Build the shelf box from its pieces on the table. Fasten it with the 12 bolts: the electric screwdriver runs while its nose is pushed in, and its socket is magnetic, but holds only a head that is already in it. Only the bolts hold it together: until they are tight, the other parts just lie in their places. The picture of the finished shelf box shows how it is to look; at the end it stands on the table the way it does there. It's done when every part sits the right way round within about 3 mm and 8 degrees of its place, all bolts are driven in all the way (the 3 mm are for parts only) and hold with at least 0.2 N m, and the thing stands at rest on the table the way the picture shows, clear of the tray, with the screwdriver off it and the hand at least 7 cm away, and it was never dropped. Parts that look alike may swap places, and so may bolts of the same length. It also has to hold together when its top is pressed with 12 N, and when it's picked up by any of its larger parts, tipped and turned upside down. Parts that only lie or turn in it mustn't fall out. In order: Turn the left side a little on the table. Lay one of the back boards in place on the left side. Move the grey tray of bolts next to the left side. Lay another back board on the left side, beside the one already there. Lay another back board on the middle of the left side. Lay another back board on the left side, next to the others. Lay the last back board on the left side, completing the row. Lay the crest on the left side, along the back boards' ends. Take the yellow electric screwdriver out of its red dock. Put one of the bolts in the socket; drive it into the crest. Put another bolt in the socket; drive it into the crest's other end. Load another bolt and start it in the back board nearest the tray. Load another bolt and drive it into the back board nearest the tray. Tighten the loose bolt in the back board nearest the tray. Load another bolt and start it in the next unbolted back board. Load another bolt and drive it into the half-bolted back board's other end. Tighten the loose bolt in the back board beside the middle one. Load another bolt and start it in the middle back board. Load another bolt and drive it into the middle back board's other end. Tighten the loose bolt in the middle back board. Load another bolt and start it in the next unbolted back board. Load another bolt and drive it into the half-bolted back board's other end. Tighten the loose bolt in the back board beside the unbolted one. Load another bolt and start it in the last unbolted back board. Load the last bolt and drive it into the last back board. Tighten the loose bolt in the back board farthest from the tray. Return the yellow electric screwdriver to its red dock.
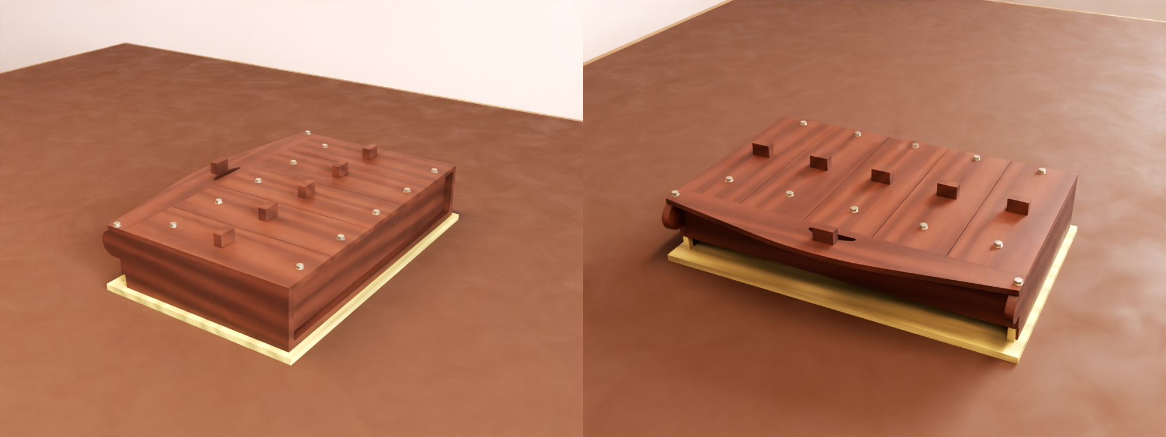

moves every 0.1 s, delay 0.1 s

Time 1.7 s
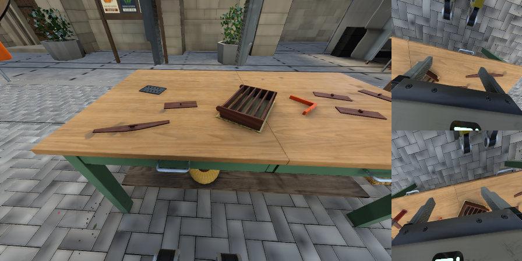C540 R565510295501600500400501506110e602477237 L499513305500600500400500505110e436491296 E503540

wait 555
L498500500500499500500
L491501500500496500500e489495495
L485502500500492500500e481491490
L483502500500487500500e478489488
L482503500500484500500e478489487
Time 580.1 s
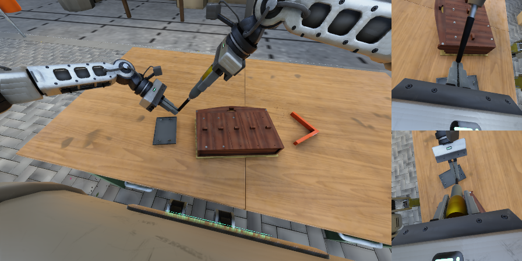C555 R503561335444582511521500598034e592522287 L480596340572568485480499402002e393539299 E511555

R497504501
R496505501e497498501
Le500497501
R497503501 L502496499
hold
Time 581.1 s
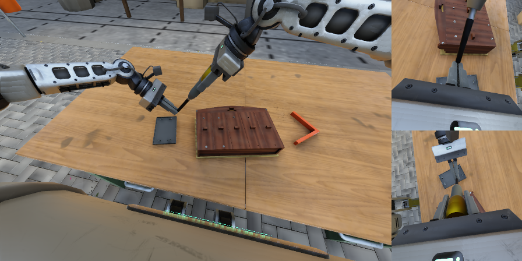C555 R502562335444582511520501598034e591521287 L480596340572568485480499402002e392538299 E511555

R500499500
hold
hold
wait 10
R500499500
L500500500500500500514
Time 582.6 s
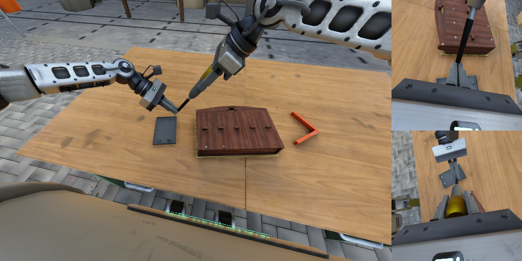C555 R503561335444582511520501598034e591520287 L480596340572568485480499402002e392538299 E511555

L500500500500500500512
hold
hold
R502496499 L498499500
R508489497500500499500 L493494501500500501500
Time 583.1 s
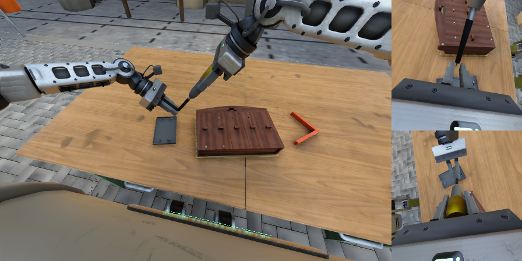C555 R503561335445582511521500598034e591520287 L480596340572568485480499402014e393538299 E511555

R516484492499500496500 L488494504500499505500
R526482483498500490500 L488503507500497514500
R533485475497500484500 L489514509500495522495
R538490470496500481500 L490520509501494526500
R539496467496500481500 L489523509502493527500
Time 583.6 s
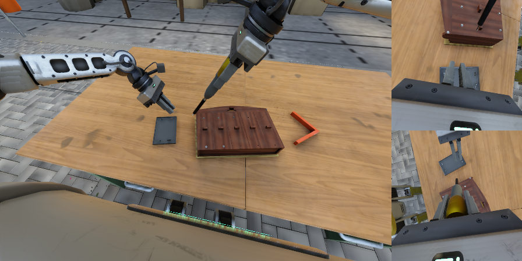C555 R515554327460591509521500598034e596513283 L474598344555583489486495401007e394534301 E511555

R540499465496500481500 L488524510502492527500
R539502465496500482500 L488523510503492527500
R537506468496500483500 L489521509503493525500e528490518
R531510475497500485500 L490517507503494520500
R520513484498500489500 L493513505503496514500
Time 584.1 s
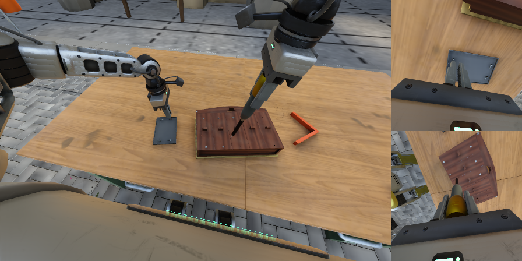C555 R536556309493600502521500598034e602506274 L468611349511599497502497400007e407530310 E511555

R510512491498500494500 L496510502502497509500
R503506496 L498504501
hold
hold
hold
hold
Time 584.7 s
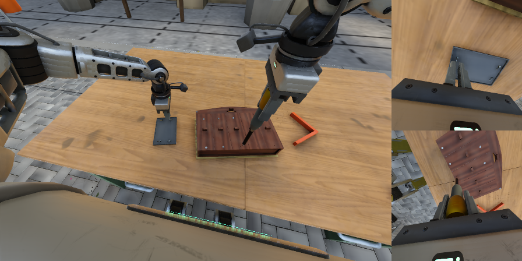C555 R539560305500600500521500598034e604506273 L467614350500600500505500400007e412530313 E511555

hold
hold
hold
hold
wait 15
R499501500 L500501500500500500493
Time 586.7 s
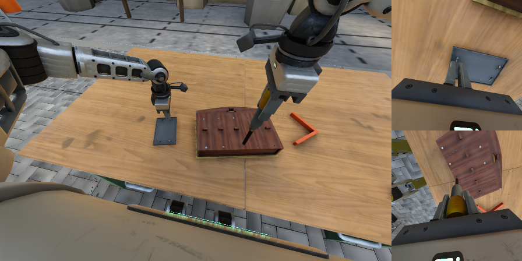C555 R539560305500600500521500598034e604506273 L467614350500600500505500400007e412530313 E511555

R497503501
R496506501 L499502500
R498506501 L499502500
R500505500 L499503500500500500509
R500504500
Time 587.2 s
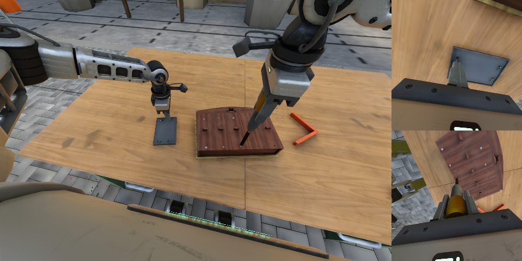C555 R538563306500600500521500598034e603507274 L467615350500600500505500400000e412530313 E511555

R499504500 L500503499
R499503500 L500507499
R500502499 L500510499
R500501500 L500509499
R500500500 L500506499
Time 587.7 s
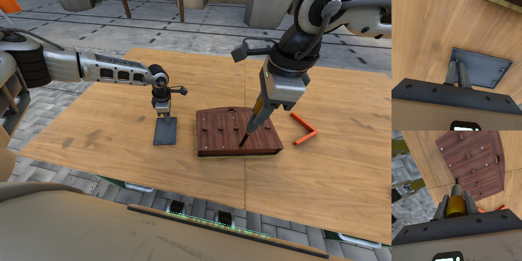C555 R538565306500600500521500598034e603508275 L466619349500600500505500400008e413532313 E511555

L500503500
hold
hold
L500500500500500500503
L500500500500500500503
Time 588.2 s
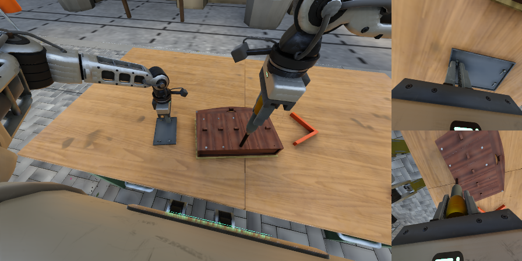C555 R538565306500600500521500598034e603508275 L466620349500600500505500400009e413533313 E511555

L500500500500500500496
hold
L501500500
L502500501
L503501501
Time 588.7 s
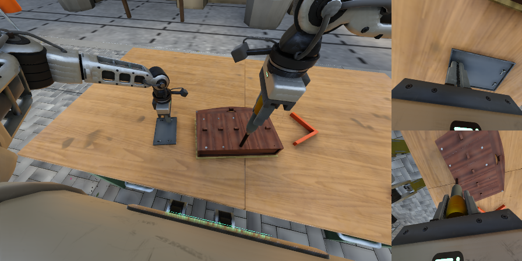C555 R538565306500600500521500598034e603508275 L467620349500600500505500400004e413533314 E511555

L502501500
L501501500
hold
L500502500500500500495
hold
hold
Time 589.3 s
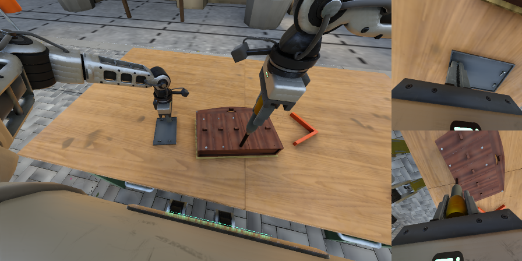C555 R538565306500600500521500598034e603508275 L467620350500600500505500400002e414533314 E511555

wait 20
R500501500
R500503500
R500504500
hold
hold
hold
hold
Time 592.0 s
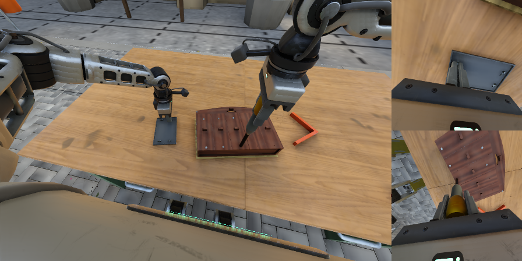C555 R538566306500600500521500598034e603508275 L467620350500600500505500400002e414533314 E511555

R500503500
R500504500 L500499499
R500505500 L501492499499501498500
L504484499499502494500
R500504500 L509481496498504487500
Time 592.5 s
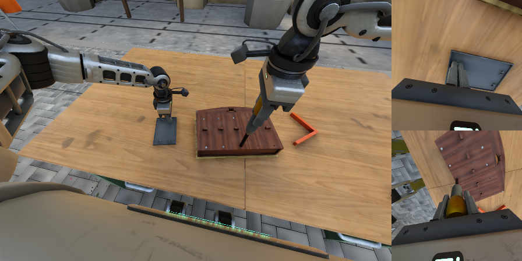C555 R538566306500600500521500598034e603508275 L468619349501600500505500400002e413532314 E511555

R500505500 L513480493496506480500
L514479492496507475500
L515478491497508473500
L514478489498507473500
R500505500 L513478489498507474500
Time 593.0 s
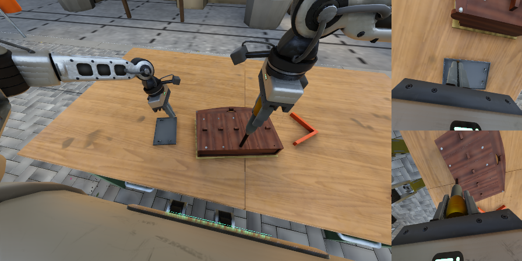C555 R538566306500600500521500598034e603508275 L474608346537593492492495400002e401534307 E511555

L510480490499506475500
L508484492500505478500
L507489494500504485500
R500505500 L505494496500502491500
L503498498
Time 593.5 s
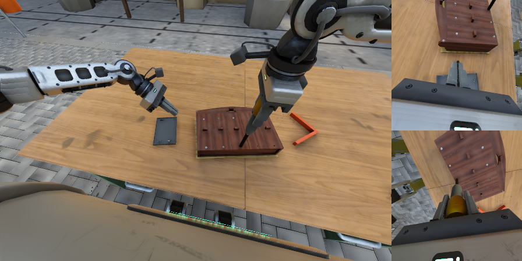C555 R538567306501600500521500598034e603508275 L480598341570570486481499402002e393540299 E511555

R500505500
hold
R500505500
R500505500
hold
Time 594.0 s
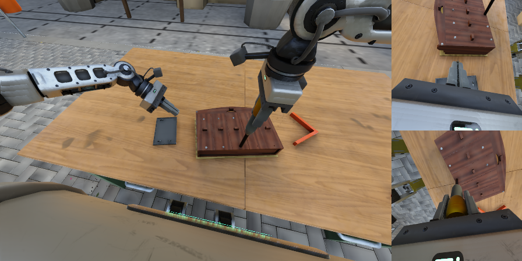C555 R538567306501600500521500598034e603509275 L480597340572568485480500402002e392540298 E511555

R500506500
hold
hold
hold
hold
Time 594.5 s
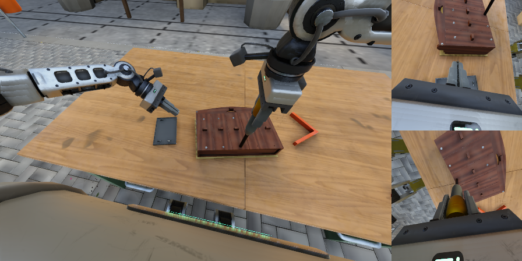C555 R538567306501600500521500598034e603509275 L480597340572568485480500402002e392540298 E511555

hold
hold
hold
hold
R500505500
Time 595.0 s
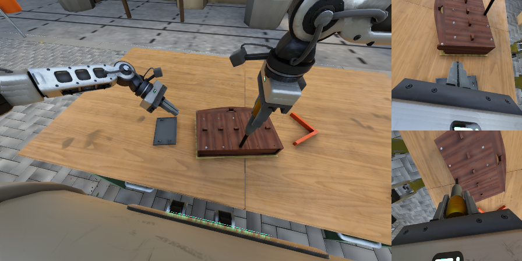C555 R538567306501600500521500598034e603509275 L480597340572568485480500402002e392540298 E511555

hold
R500506500
hold
hold
hold
